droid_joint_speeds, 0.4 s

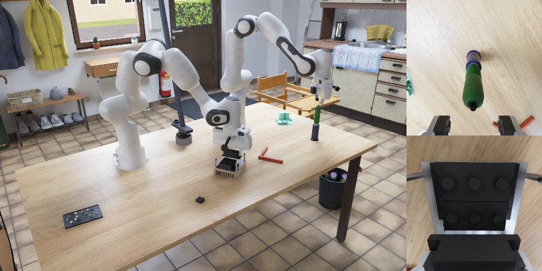R joints 10 26 35 128 -28 34 -52, 423 34 97, 0 -1 -100, -87 -48 0, 66. L joints -18 -4 -18 137 -2 47 25, 453 646 248, 0 0 -100, 87 -50 0, 49. Camera 1548 -870 845, -76 50 -41, 56 83 -3

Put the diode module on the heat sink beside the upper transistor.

[0.07, 0.11, -0.10, -0.01, -0.12, -0.09, 0.08, 0.30, 0.00, 0.00, 0.00, 0.00, 0.00, 0.00, 0.00, 0.39]
